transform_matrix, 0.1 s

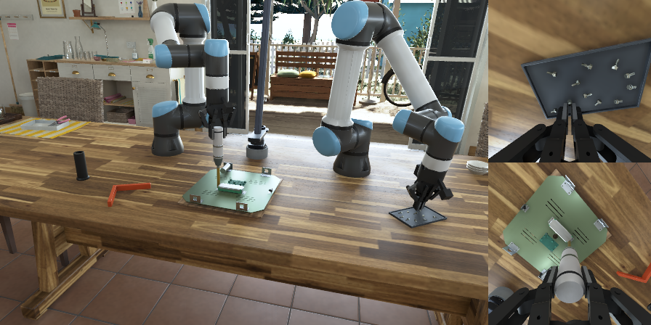R 407 -46 987, 1 0 -100, 68 -73 1, 35. L 358 631 790, -18 -9 -98, 44 -90 0, 4. Camera 1522 347 1338, -90 -24 -37, -26 96 1
right matrix: 0.731 0.683 0.009 0.407 0.683 -0.731 -0.003 -0.046 0.005 0.008 -1.000 0.987; gripper: 0.035
left matrix: 0.879 0.442 -0.179 0.358 0.434 -0.897 -0.085 0.631 -0.198 -0.003 -0.980 0.790; gripper: 0.004

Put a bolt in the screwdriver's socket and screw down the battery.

right matrix: 0.731 0.682 0.007 0.406 0.682 -0.731 -0.004 -0.046 0.003 0.008 -1.000 0.982; gripper: 0.023
left matrix: 0.883 0.434 -0.180 0.358 0.426 -0.901 -0.084 0.632 -0.198 -0.003 -0.980 0.789; gripper: 0.000
